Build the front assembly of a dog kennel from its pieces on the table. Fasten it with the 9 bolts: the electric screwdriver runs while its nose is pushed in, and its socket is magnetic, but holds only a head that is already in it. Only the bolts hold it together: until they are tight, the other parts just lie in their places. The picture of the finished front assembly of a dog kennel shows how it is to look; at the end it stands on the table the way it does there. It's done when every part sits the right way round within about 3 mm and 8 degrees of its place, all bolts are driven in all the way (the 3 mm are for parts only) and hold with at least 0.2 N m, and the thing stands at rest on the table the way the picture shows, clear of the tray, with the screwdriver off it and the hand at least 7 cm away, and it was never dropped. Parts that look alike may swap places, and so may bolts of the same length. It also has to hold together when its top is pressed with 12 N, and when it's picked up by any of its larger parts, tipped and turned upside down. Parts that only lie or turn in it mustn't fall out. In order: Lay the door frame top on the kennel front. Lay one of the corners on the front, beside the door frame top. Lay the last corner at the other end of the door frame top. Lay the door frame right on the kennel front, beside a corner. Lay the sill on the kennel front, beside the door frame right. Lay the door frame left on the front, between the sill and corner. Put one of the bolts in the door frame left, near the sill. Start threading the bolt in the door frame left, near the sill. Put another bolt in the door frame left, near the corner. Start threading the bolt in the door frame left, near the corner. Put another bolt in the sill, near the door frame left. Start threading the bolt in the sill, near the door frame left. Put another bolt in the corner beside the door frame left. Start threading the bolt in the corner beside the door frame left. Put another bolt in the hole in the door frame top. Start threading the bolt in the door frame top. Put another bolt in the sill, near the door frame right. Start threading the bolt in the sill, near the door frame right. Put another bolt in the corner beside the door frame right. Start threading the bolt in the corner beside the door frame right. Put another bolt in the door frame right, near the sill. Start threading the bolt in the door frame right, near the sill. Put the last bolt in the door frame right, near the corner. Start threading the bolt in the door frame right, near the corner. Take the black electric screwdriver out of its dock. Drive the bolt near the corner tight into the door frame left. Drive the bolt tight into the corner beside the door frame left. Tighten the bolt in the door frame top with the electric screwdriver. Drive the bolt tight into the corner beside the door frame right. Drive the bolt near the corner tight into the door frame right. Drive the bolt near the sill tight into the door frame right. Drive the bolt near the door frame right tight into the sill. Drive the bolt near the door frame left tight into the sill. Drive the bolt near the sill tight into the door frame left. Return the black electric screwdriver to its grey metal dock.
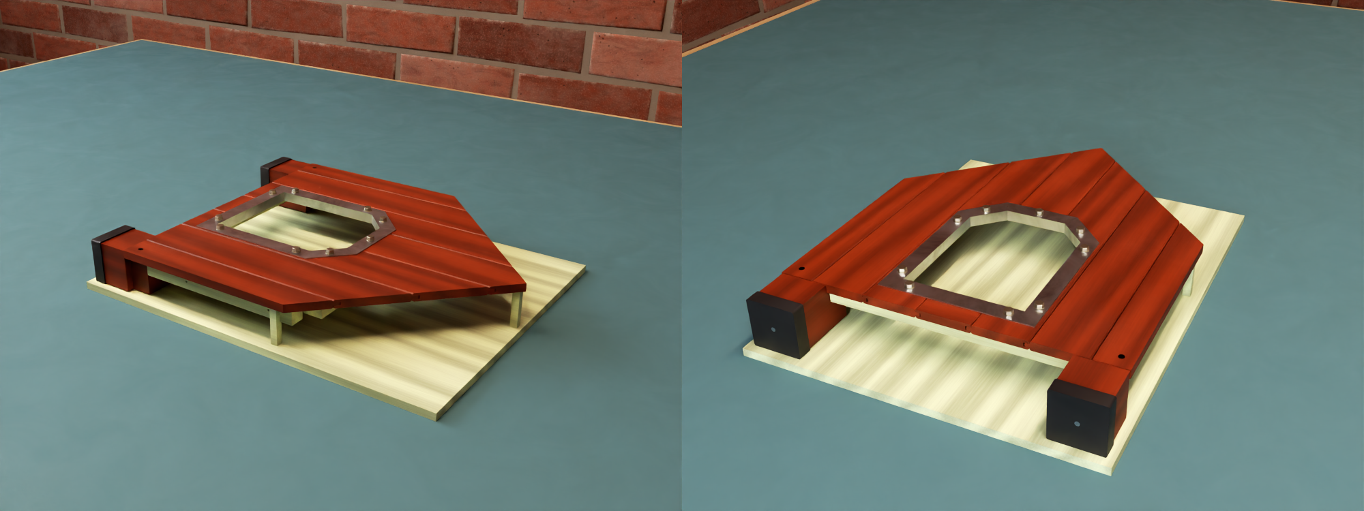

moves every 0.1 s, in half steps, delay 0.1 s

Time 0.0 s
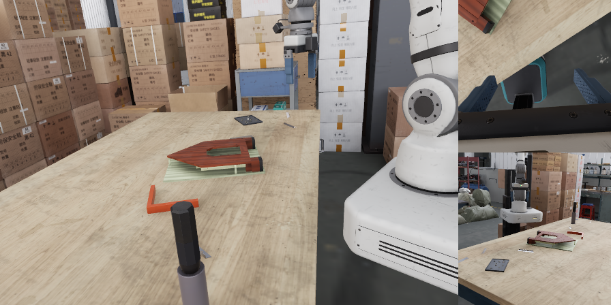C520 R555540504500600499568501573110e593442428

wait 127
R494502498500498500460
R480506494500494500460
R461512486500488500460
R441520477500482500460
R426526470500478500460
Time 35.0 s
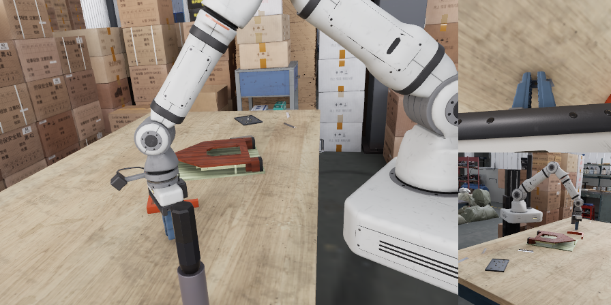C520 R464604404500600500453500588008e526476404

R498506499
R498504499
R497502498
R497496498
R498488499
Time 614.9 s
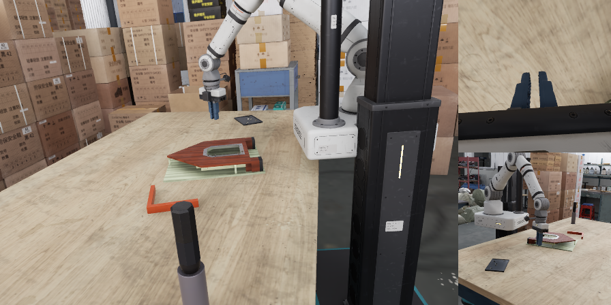C520 R483586596499600507580505440011e541466556

R547500602504480498500
R549500599505480496500
R554498595503480495500
R558498592503480495500
R564500591503480495500
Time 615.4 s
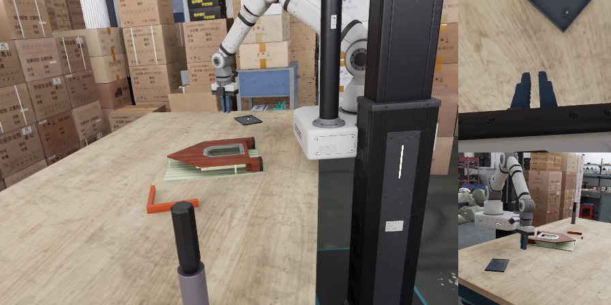C520 R495586620500600509589504454011e547469566

R567504586503480495500
R569506580503482495500
R563510571503484495500
R553522557502488497500
R540536541502490497500
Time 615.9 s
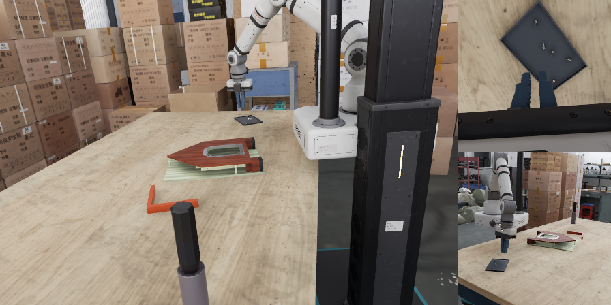C520 R512588642503599512595501470011e555472577

R525548524
R512552511501498498500
R504544505
R502530501
R501514498
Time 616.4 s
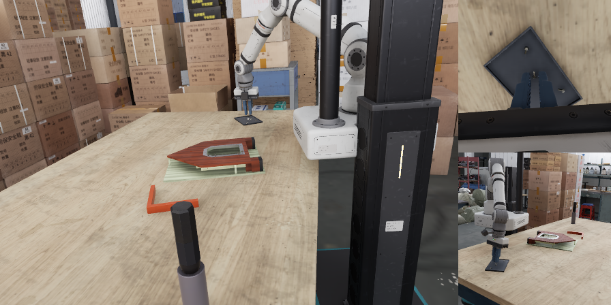C520 R518600649504599513597500475011e556481584

hold
hold
hold
hold
R500500500
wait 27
R500500500
R499504502
R499506502
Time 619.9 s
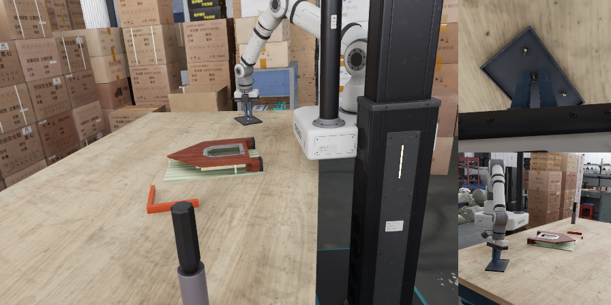C520 R518601649504599513597500475011e556481584

R498510499
R498510499500502500500
R500508500
R500506500
R501506498
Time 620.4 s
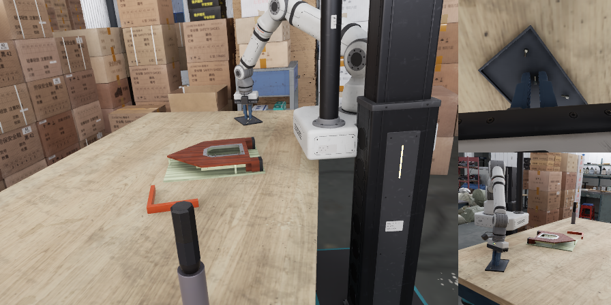C520 R518604649504599513597500474011e555483585

R500506500
R500506500
R500500500
hold
hold
hold
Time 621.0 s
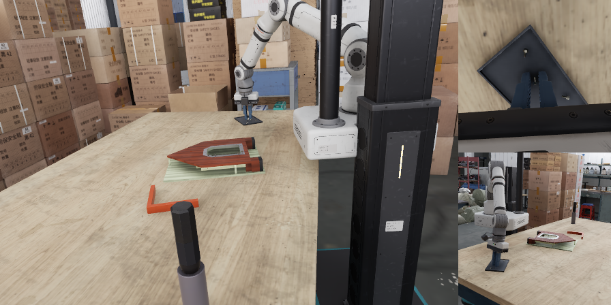C520 R518604649504599513597500474011e555483585

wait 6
R500502500500500500497
hold
hold
R502502501500500500497
hold
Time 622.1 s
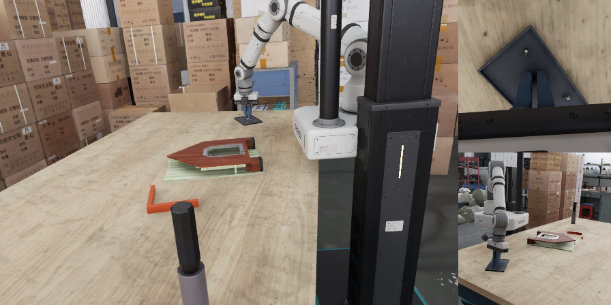C520 R518604649504599513597500474007e555484585

hold
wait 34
R500498500
R498494499
R494490501
R490490500500498500500
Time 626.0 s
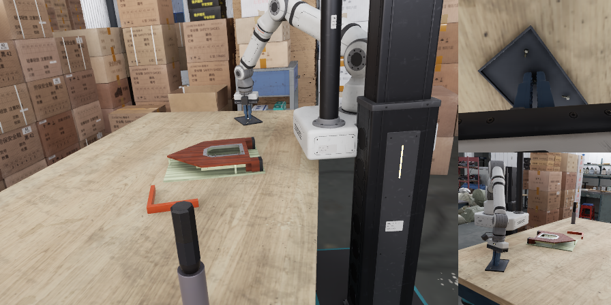C520 R517603649504599513597500474006e555483585

R489498502
R489504502
R493508503
R496508502
hold
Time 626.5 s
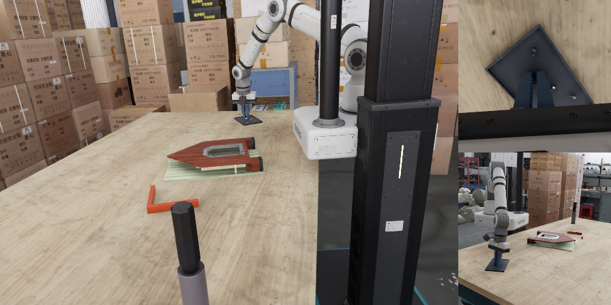C520 R515604649504599513597500475006e554485585

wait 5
R500502500500500500505
hold
hold
hold
R500500500
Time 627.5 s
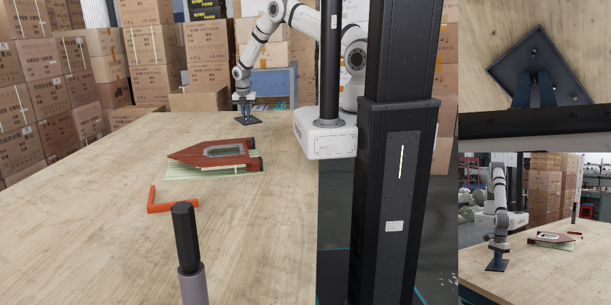C520 R515604649503599513597500475011e554485585

R498496499
R498490499
R500484500
R500484500
R500490500
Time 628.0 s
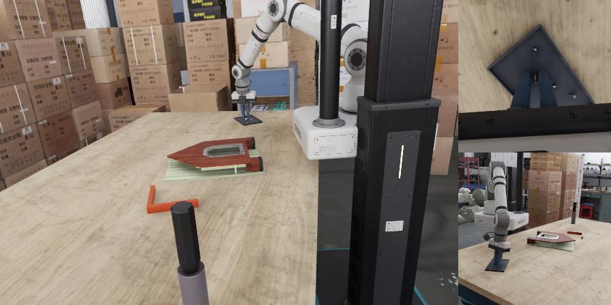C520 R515603649503599513597500475011e554484584

R500494500
hold
hold
hold
hold
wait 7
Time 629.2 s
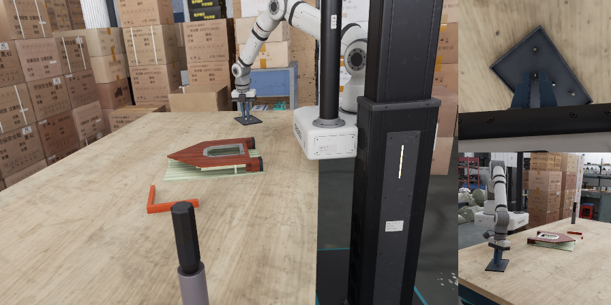C520 R515601650503599513597500475011e554483584

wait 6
R499496497
R499494494
R500496490
R499500487500502500500
R496504485
R496504488500502500500
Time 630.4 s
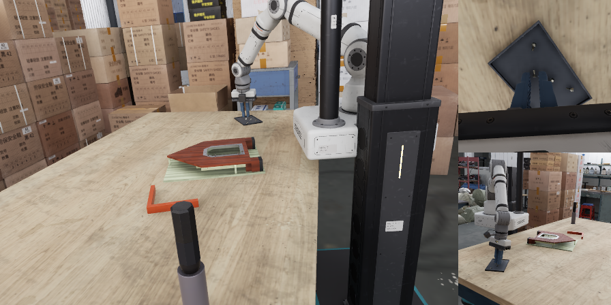C520 R515601648504599513597500474011e554482583

R498502492
hold
hold
hold
hold
R500500500
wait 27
R500502500
R500506500500502500500
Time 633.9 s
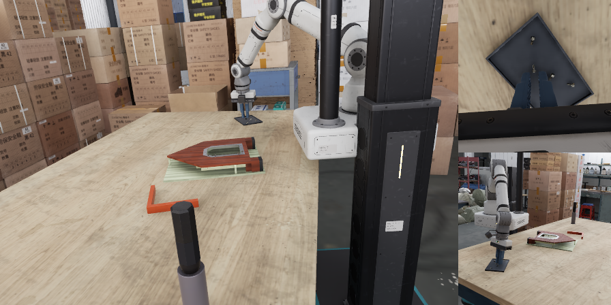C520 R514601646504599513596500473011e554481583

R500508500
R500510500
R500508500
R500508500
R502506501
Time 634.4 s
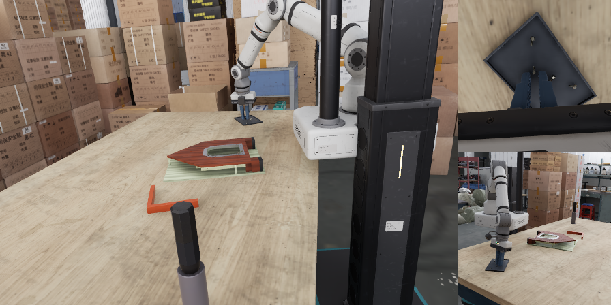C520 R514603646504599513596500473011e553483583

R502506501
R500506500
R500506500
R500500500
hold
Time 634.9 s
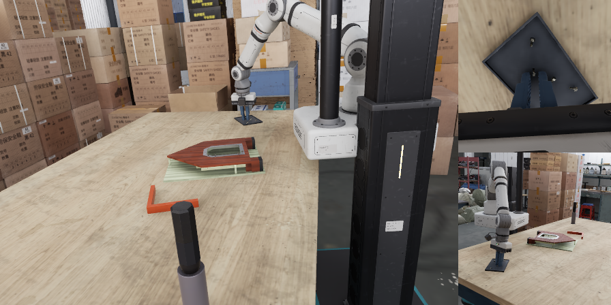C520 R514604646504599513596500473011e553484584

hold
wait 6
R499500497
R499500497500500500497
hold
hold
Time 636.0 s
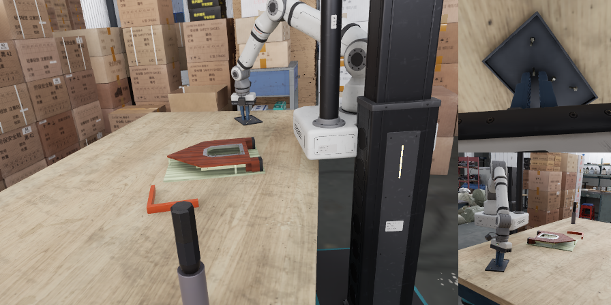C520 R514604646504599513596500473011e553484583

hold
hold
hold
R500502500500500500497
hold
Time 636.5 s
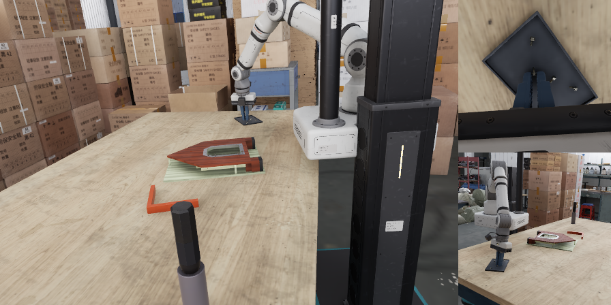C520 R514604646504599513596500473006e553484583

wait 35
R500496500
R500486500
R497468501
R497454501
R494442494497500501500
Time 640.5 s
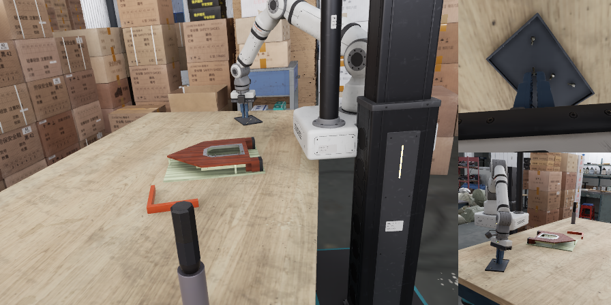C520 R514600646504599513596500473006e553482583

R493436486496500499500
R484440467491498499500
R478454444484496499500
R471474422477494499500
R466488404472494498500
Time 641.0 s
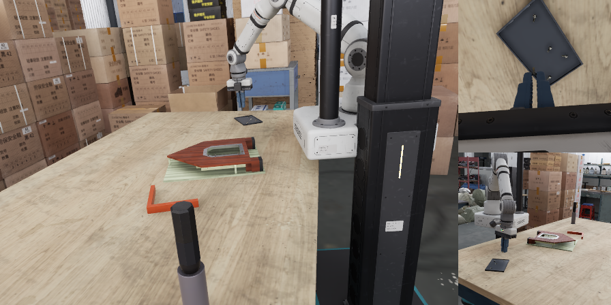C520 R509585635504600502597496475006e554472576

R464496393471494497500
R462498388468492498500
R465498387467492499500
R467498388467492499500
R466498386467492499500
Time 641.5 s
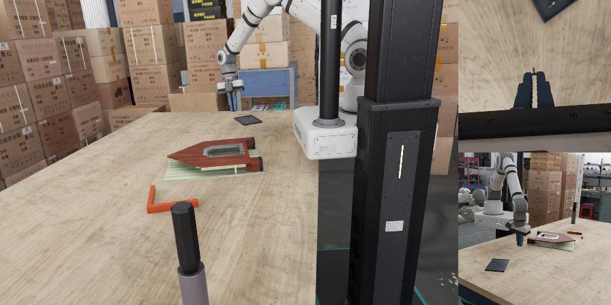C520 R501585609506597477598490483006e549471571

R469498382466490501500
R470496383466492501500
R471496386466492501500
R471496386464492503500
R472496387464492503500
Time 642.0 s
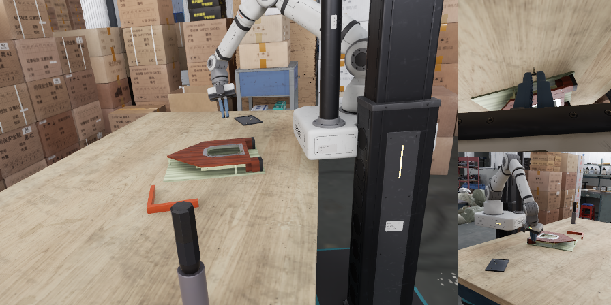C520 R491583576509584447599487496006e541473563

R475496387464492503500
R477498388463492504500
R478500386463492504500
R479502384462494506500
R479504384462494506500
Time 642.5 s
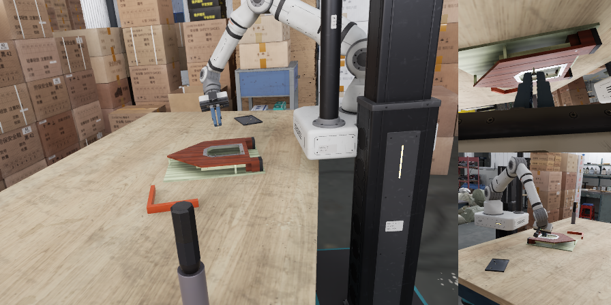C520 R485583546511564424599491507006e533478557

R480506390462494506500
R482510406467496506500
R487514423472498505500
R490518447481498504500
R494520469489500502500
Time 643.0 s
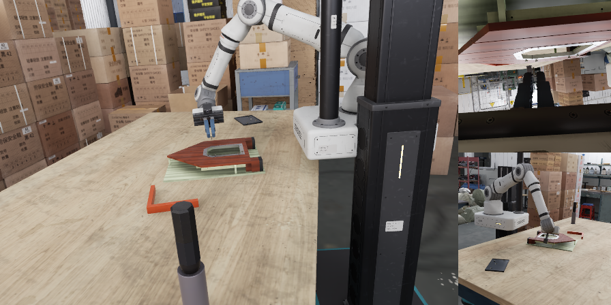C520 R481585523511542410599499512006e525487551

R498514484494500501500
R502506494497500501500
hold
hold
hold
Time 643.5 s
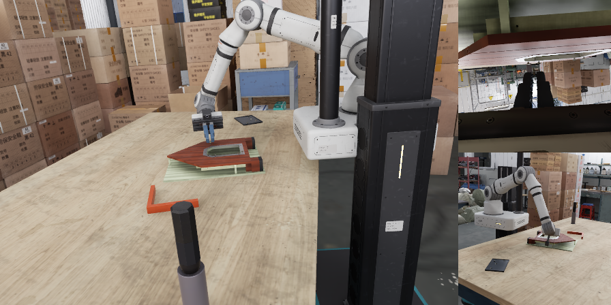C520 R480587521511540409599500512006e523489551

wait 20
R496500495
R490502486
R485504473
R482506466
R484506467
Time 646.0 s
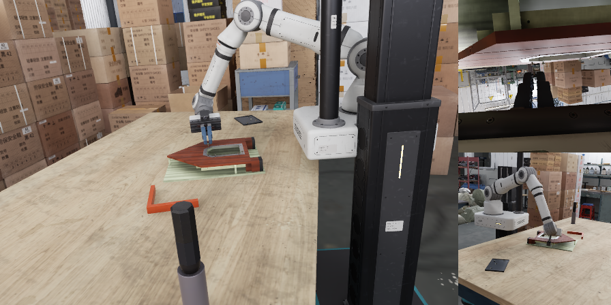C520 R478588517512540409599500512006e522490549

R488508475
R495508482
R498506492
R499504497
hold
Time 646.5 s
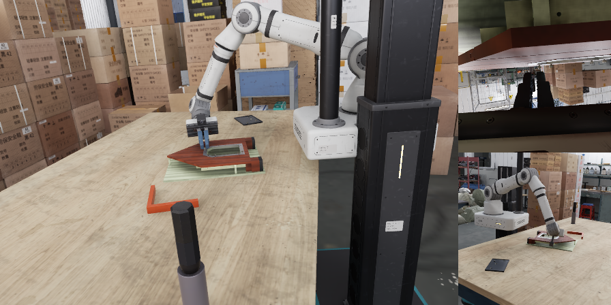C520 R476590512511540409599500512006e520491545

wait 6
R502502501
R502504501
R500504500
R498504499
R498504499
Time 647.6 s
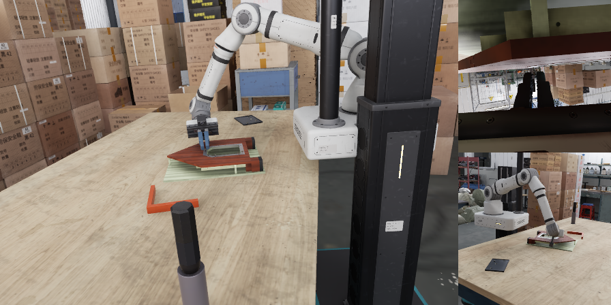C520 R476591512511540409599500512006e520492545

R498504499
hold
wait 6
R500500500
R500502500
hold
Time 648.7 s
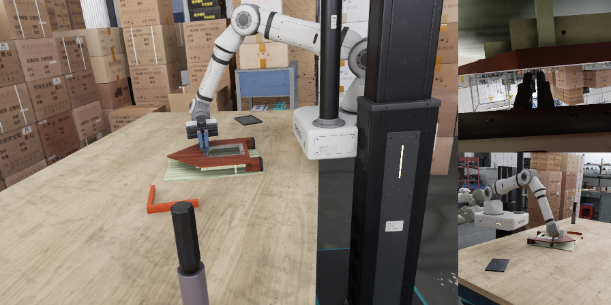C520 R476592512511540409599500512006e519493545

hold
hold
hold
hold
hold
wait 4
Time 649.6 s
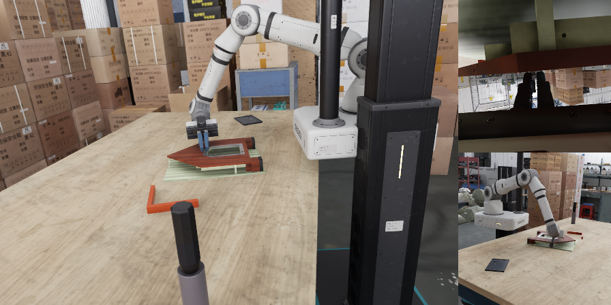C520 R476592512511540409599500512006e519493545

hold
R498502499
hold
R500502500
hold
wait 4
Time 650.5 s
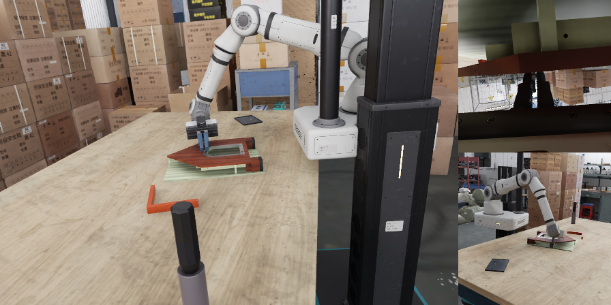C520 R476592512511540409599500512006e519493546

hold
hold
hold
hold
R503502499
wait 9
R500500500500500500505
hold
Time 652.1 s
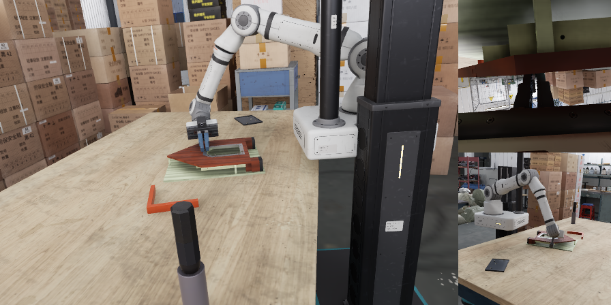C520 R476592512511540409599500512006e519493546

hold
hold
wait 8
R500494500
R501488498501496506503
R505484496503488517500
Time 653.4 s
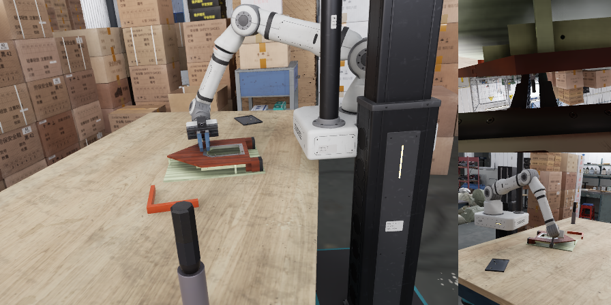C520 R476591512511540409599500512011e520492545

R509484494507480529500
R513488495510468543500
R516492494510460550500
R518496495509454554500
R517498497509452554500
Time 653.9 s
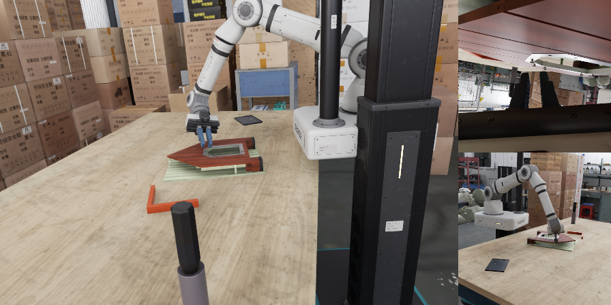C520 R479588511518551416587531538014e522484540

R514498497507450553500
R513500499507448551500
R513500502505446549500
R512500503504444548500
R509500504504444548500
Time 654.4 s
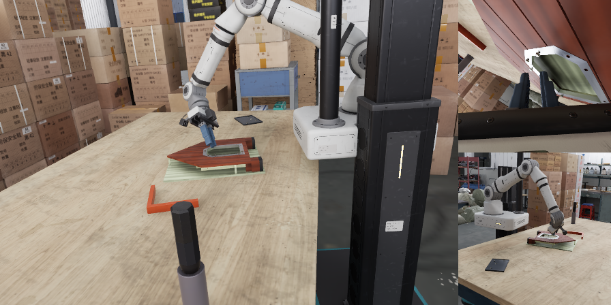C520 R482588510526566429544558569014e524478535

R509502501503442546500
R508502503502440543500
R506502506501440542500
R503502507501438542500
R503502507500436539500
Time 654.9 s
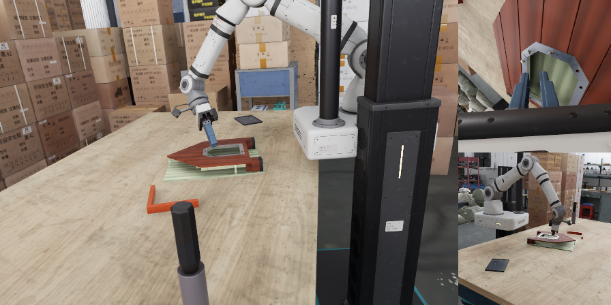C520 R484589512529580447471560574014e526471529

R501500506501436537500
R498500506501436534500
R498498506499436533500
R496498507500434532500
R494500506500432532500
